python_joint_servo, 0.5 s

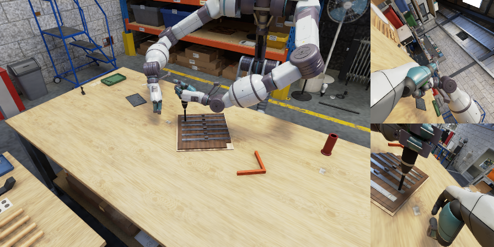R joints 31 58 -27 99 66 -51 -14, 645 -390 60, 1 0 -100, 84 54 0, 0, tips 24 43 133, 27 73 135, 9 54 93. L joints 91 15 -119 86 -117 -38 -79, 557 -289 219, -55 -83 8, -83 56 -1, 0, tips 85 -116 98, 31 -57 97, 7 -50 89. Torso joints 524. Base. Camera 1591 313 844, -70 -39 -60, -47 88 -3
right.servo_j([0.547, 1.006, -0.468, 1.734, 1.153, -0.885, -0.247])
right.gripper.move(0.000)
right.move_thumb(0.024, 0.043, 0.133)
right.move_index(0.027, 0.073, 0.135)
right.move_middle(0.009, 0.054, 0.093)
left.servo_j([1.580, 0.269, -2.085, 1.508, -2.044, -0.665, -1.370])
left.gripper.move(0.000)
left.move_thumb(0.085, -0.116, 0.098)
left.move_index(0.031, -0.057, 0.097)
left.move_middle(0.007, -0.050, 0.089)
torso.move(0.524)
base.move(0.000, 0.000, 0.000)

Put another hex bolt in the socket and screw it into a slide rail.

right.servo_j([0.546, 1.007, -0.467, 1.736, 1.152, -0.885, -0.246])
left.servo_j([1.587, 0.277, -2.082, 1.516, -2.043, -0.668, -1.358])
left.move_thumb(0.083, -0.117, 0.098)
left.move_index(0.031, -0.057, 0.094)
left.move_middle(0.007, -0.051, 0.085)
